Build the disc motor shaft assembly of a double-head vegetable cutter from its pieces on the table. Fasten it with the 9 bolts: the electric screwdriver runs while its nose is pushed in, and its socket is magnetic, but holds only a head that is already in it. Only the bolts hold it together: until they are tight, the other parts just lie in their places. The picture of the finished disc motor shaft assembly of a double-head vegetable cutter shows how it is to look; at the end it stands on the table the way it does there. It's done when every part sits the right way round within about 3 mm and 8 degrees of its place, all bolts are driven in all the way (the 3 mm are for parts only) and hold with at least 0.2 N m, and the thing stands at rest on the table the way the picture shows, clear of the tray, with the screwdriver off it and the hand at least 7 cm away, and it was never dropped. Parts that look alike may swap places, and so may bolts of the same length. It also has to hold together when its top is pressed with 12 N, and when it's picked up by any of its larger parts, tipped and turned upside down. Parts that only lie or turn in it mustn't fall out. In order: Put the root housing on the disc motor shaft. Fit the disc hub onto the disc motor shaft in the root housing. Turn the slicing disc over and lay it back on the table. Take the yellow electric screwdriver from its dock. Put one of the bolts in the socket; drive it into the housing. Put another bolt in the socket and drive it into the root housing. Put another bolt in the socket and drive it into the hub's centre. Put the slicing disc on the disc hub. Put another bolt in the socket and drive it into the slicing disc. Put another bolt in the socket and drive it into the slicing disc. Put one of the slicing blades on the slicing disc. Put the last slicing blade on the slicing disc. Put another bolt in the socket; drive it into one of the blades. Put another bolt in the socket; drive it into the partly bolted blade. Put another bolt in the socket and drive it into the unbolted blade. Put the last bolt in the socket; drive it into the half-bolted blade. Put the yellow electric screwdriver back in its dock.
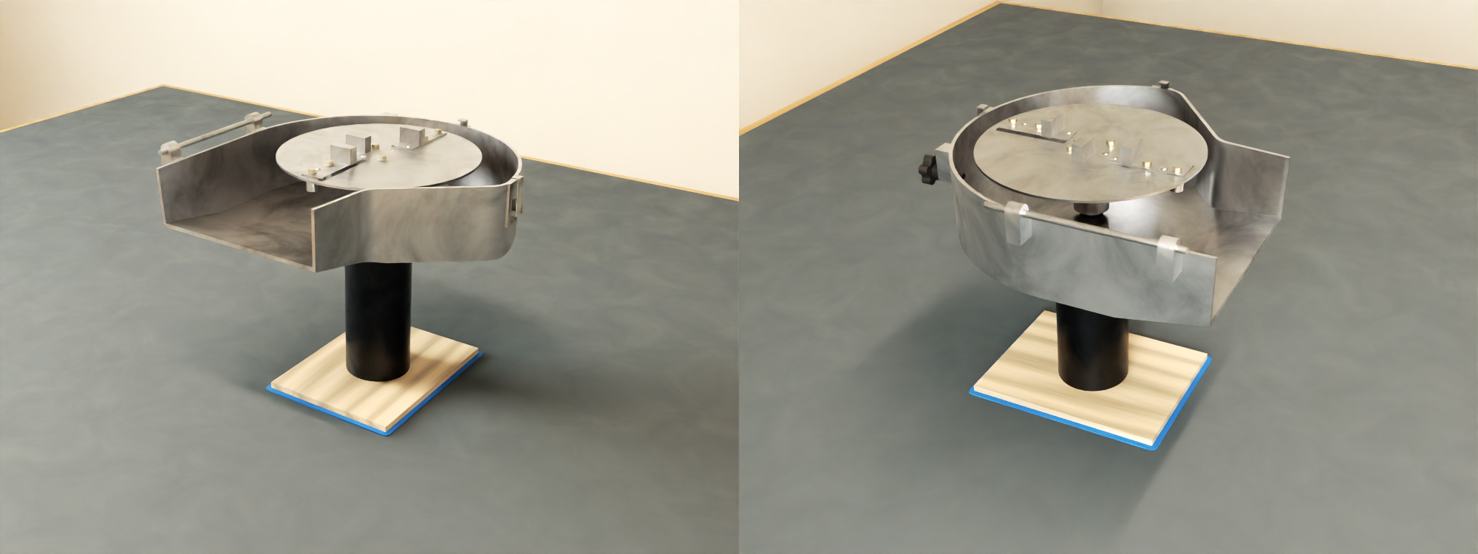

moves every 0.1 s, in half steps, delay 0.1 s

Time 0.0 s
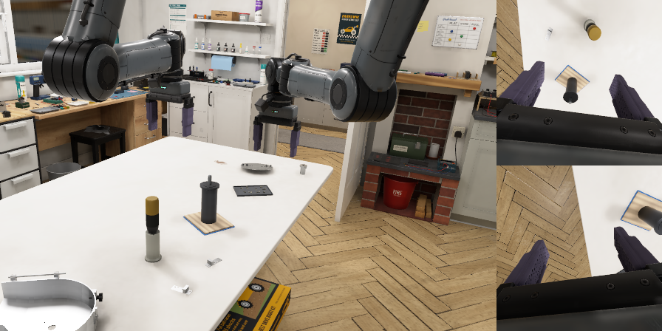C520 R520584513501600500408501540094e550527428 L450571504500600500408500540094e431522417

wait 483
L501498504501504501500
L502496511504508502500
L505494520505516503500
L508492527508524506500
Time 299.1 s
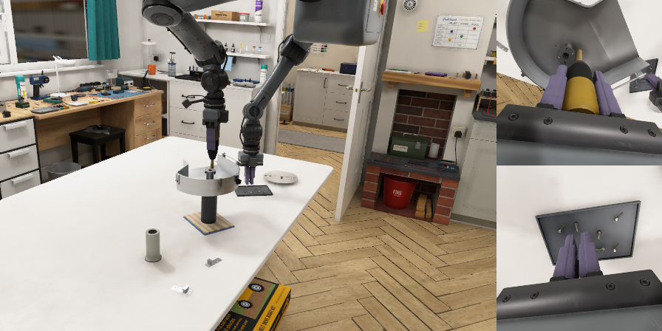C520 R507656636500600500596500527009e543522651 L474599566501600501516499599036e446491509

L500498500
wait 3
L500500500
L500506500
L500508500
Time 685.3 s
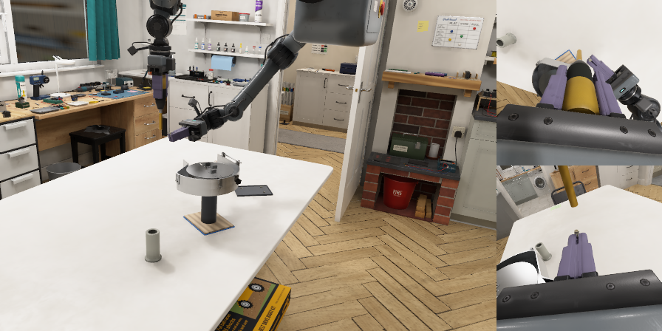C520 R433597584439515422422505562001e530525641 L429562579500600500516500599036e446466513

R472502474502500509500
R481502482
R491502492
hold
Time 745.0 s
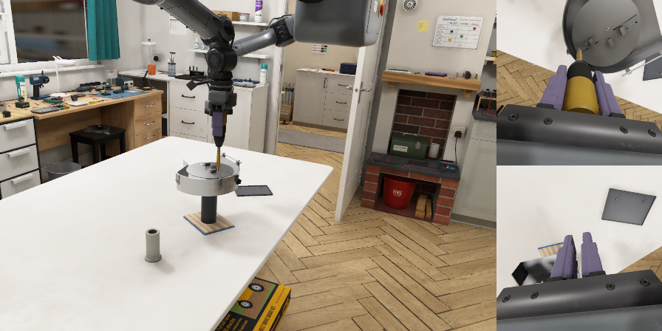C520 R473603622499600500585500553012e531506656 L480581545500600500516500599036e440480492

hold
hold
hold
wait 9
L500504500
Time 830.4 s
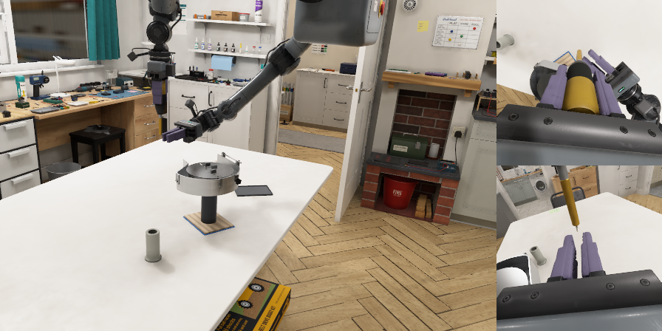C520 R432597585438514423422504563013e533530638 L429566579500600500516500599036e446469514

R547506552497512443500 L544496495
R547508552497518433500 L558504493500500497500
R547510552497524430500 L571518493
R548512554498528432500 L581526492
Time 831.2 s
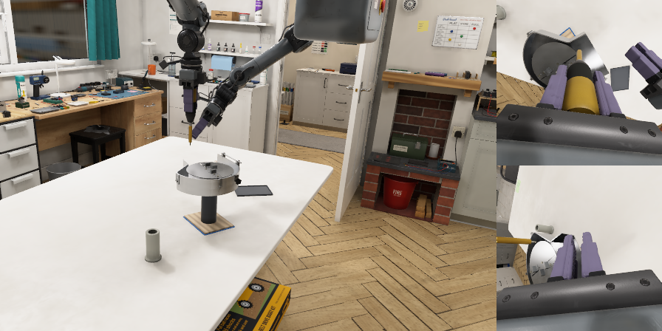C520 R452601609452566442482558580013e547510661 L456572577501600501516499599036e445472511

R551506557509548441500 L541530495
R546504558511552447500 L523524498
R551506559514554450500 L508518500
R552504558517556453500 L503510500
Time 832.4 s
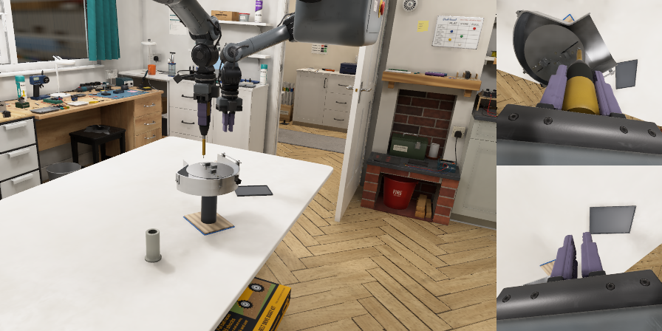C520 R482603643499600500593501536013e544501665 L466581575501600500516499599036e446478513

R500502500500500500500
R499502499
hold
hold
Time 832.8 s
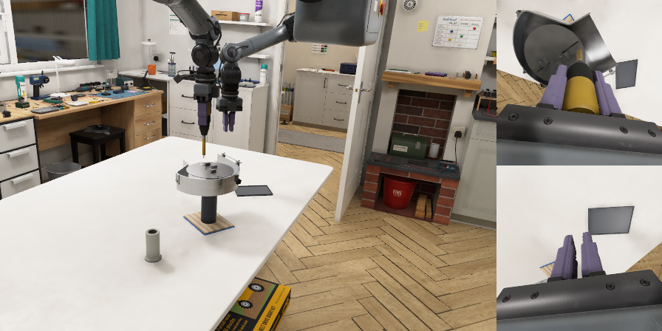C520 R483603643500600500594500535013e544502665 L466581575501600500516499599036e446479513

hold
hold
hold
hold
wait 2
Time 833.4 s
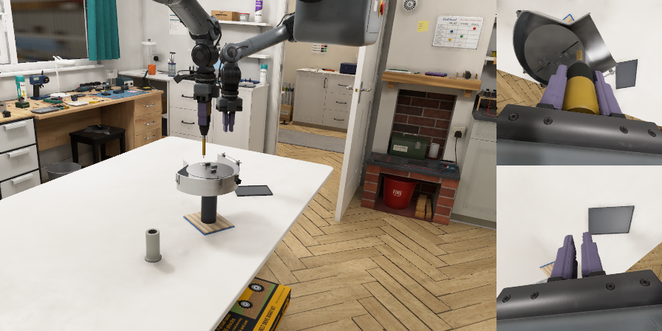C520 R482604643500600500594500535013e544502665 L466581575501600500516499599036e446479513

hold
hold
hold
hold
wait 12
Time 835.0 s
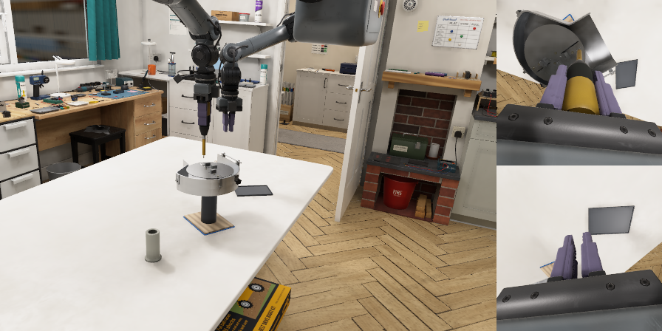C520 R482604643500600500594500535013e544502665 L466581575501600500516499599036e446479513

hold
hold
hold
hold
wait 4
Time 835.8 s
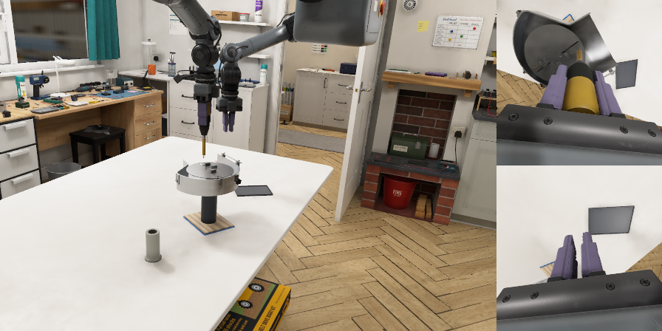C520 R482604643500600500594500535013e544502665 L466581575501600500516499599036e446479513

hold
hold
L499502501
L499508501
L500512500
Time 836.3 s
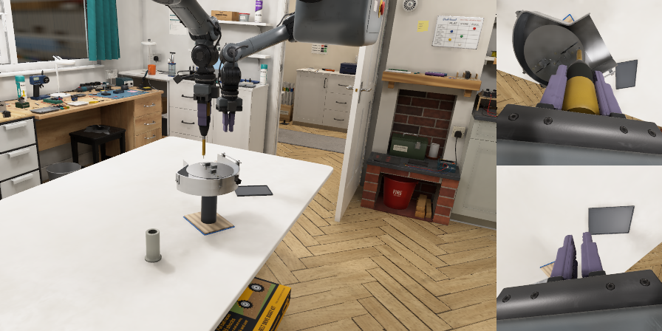C520 R482603643500600500594500535013e544502665 L465582575501600500516499599036e446479513

L500514500
L499510501
L499504501
L500502500
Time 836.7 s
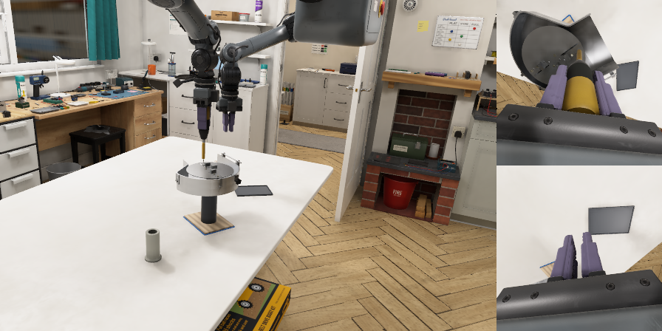C520 R482604643500600500594500535013e544502665 L465584575501600500516499599036e446481513

L500502500
hold
hold
L499498499
hold
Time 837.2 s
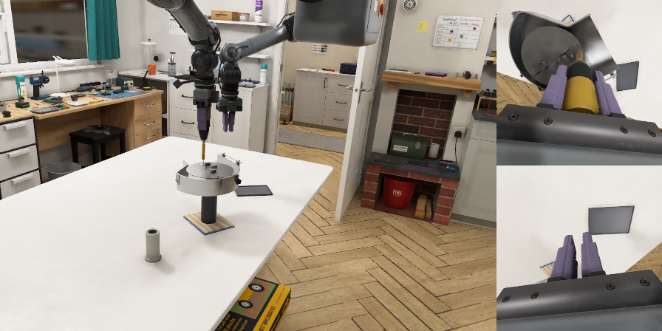C520 R482603643500600500594500535013e544502665 L465585575501600500516499599036e446481513

L501500499
hold
L501498501
L500498503
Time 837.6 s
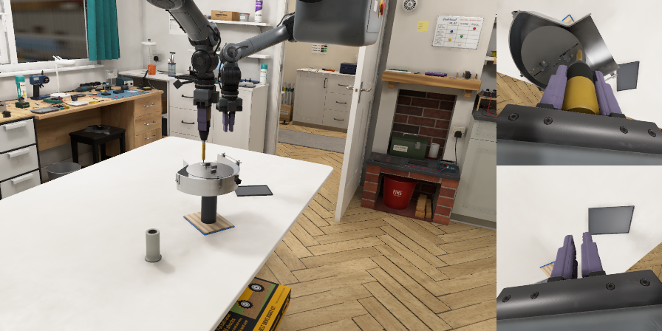C520 R482604643500600500594500535013e544502665 L465585575501600501516499599036e446481513

L497498503
hold
L497498500
L499498499
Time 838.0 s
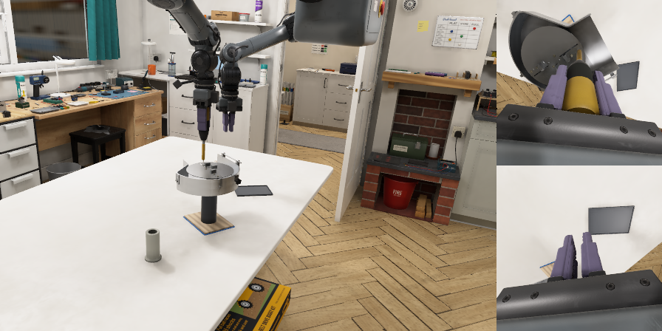C520 R482604643500600500594500535013e544502665 L465585575501600500516500599036e447481513

L500498497501500501500
L501498499
L501498501
hold
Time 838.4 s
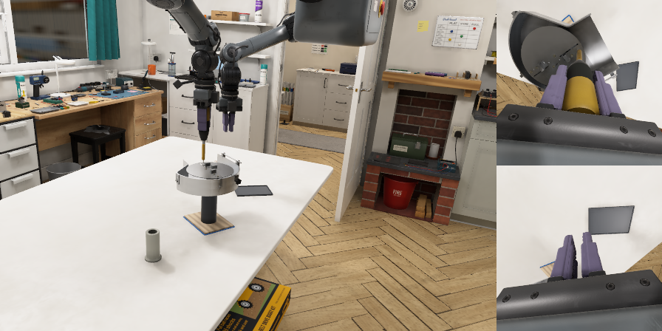C520 R482604643500600500594500535013e544502665 L465585575501600501516499599036e446481513

L500500503
L498500504
L499498501
L499498499
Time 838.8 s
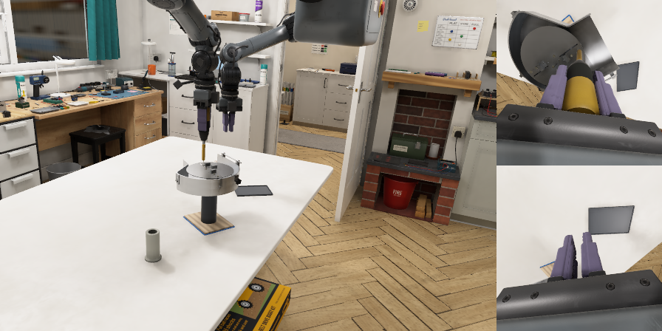C520 R482604643500600500594500535013e544502665 L465586576501600500516500599036e447482513

hold
hold
hold
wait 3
L499502501
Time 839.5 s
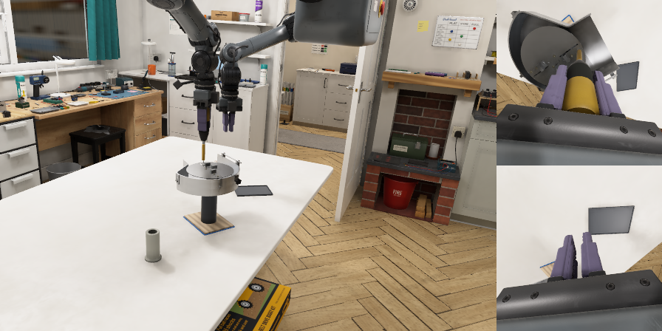C520 R482604643500600500594500535013e544502665 L465586575501600501516499599036e446482513

L499506501
L499508501
L499508501
L499510501
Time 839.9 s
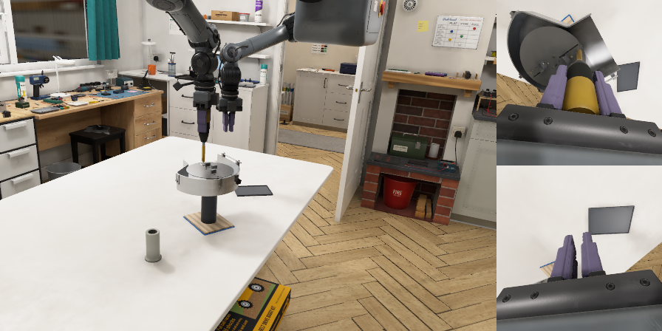C520 R482604643500600500594500535013e544502665 L465587575501600500516499599036e447482513

L500512500
L500510500
hold
hold
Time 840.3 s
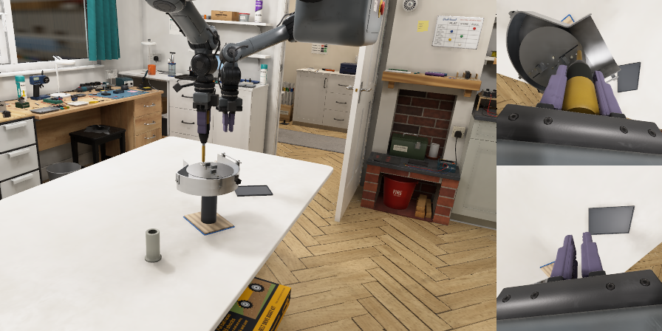C520 R482604643500600500594500535013e544502665 L465588575501600500516500599036e447483514

L500508500
hold
hold
L500508500
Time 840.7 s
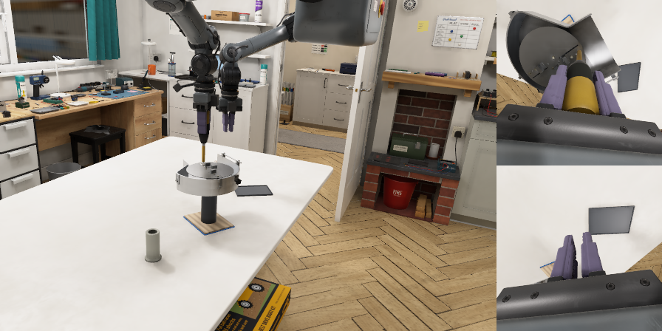C520 R482604643500600500594500535013e544502665 L465588575501600500516500599036e447483514

hold
hold
hold
hold
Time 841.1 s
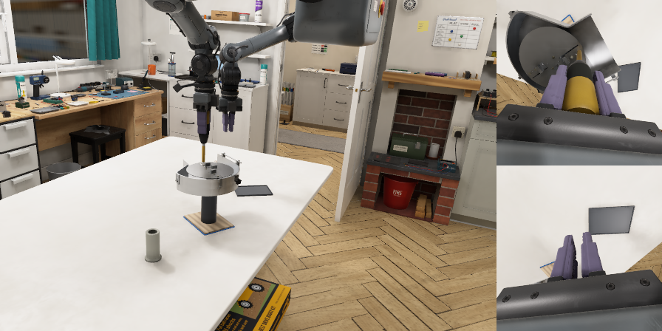C520 R482604643500600500594500535013e544502665 L465588575501600500516500599036e447483514

L500508500
hold
hold
hold
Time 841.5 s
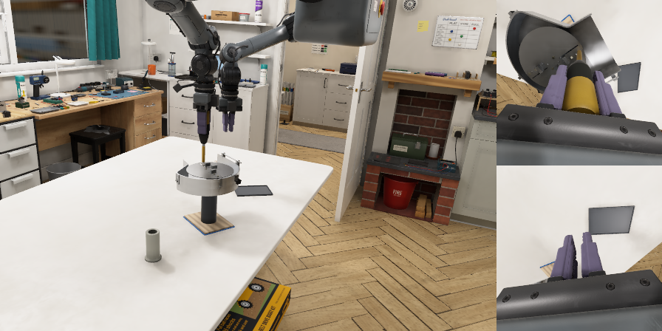C520 R482603643500600500594500535013e544502665 L465588575501600500516500599036e447483514

hold
hold
L500508500
hold
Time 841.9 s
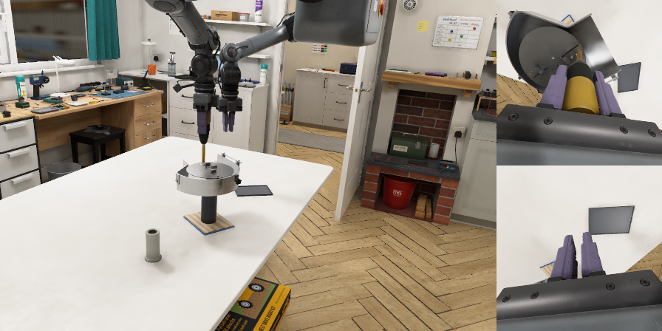C520 R482603643500600500594500535013e544502665 L465588575501600500516500599036e447483514

hold
hold
L500508500
hold
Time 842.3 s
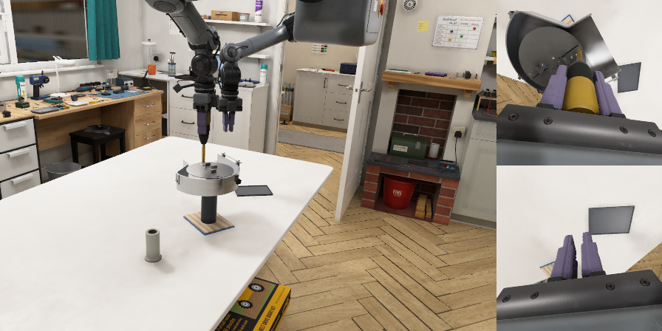C520 R482603643500600500594500535013e544502665 L465588575501600500516500599036e447483514

hold
hold
L500508500
hold
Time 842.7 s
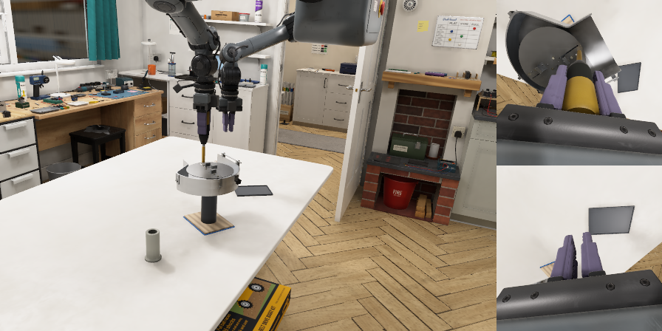C520 R482603643500600500594500535013e544502665 L465589575501600500516500599036e447483514

hold
hold
L500508500
hold
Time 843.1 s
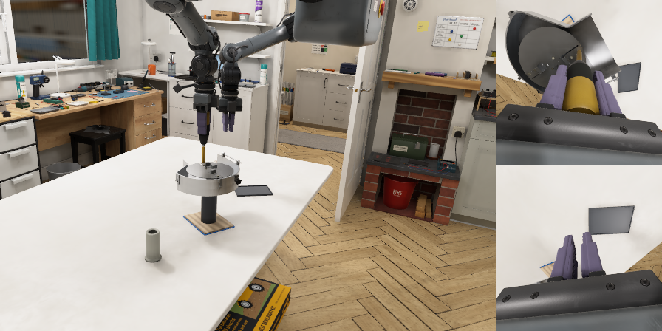C520 R482603643500600500594500535013e544502665 L465589575501600500516500599036e447484514

hold
L500508500
hold
hold
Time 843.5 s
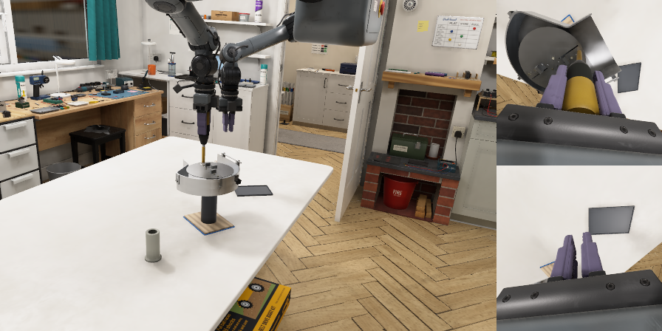C520 R482603643500600500594500535013e544502665 L465589575501600500516500599036e447484514

hold
hold
hold
hold
